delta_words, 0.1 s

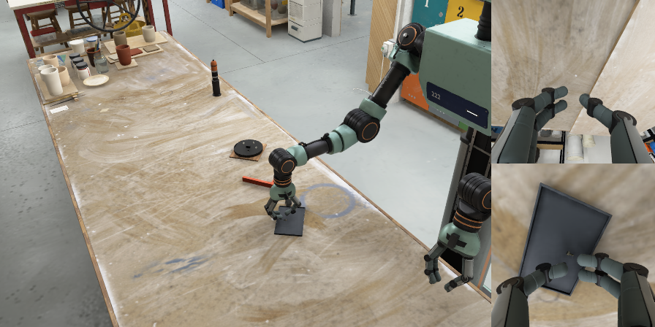R 67 1092 1245, 0 100 0, -97 0 -26, 12, tips 0 -15 129, 12 14 131, -12 14 131. L 415 882 748, -27 93 -25, 61 -4 -79, 17, tips 0 18 146, 12 -16 146, -12 -16 146. Base. Camera 1108, -3 57 82, 100 6 0

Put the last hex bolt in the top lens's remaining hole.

R right 6 down 6 near 4 cw 4 open 1t500500500i500500500m500500500 L right 0 open 1t500500500i500501500m500500500 B500500500
